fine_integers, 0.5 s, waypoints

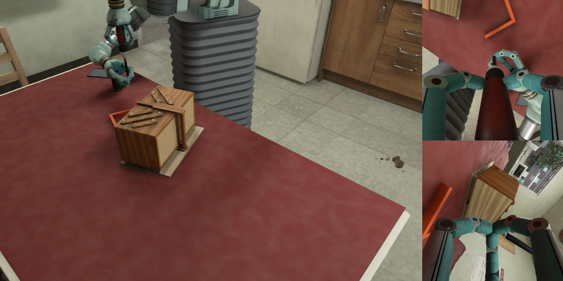R 467 163 128, -39 90 -19, -8 18 98, 0, tips 0 -8 132, 7 4 131, -7 3 131. L 463 162 291, 0 2 -100, 99 12 0, 25, tips 0 23 132, 18 -9 131, -17 -8 132. Base. Camera 634 1547 835, -29 -74 -61, -93 37 -1
46695,16346,12776,4592,-21974,-18042,3,0,-815,13157,706,352,13105,-724,338,13100,46333,16190,29141,-20740,-23403,-234,2500,0,2260,13159,1780,-906,13149,-1705,-820,13152,0,0,0

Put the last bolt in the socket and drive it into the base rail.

46668,16266,12808,4578,-21967,-18050,0,0,-632,13044,431,262,12963,-444,251,12944,46335,16180,28977,-20689,-23461,-261,1104,0,661,11956,-29,478,11545,-306,-18,12052,7,3,4
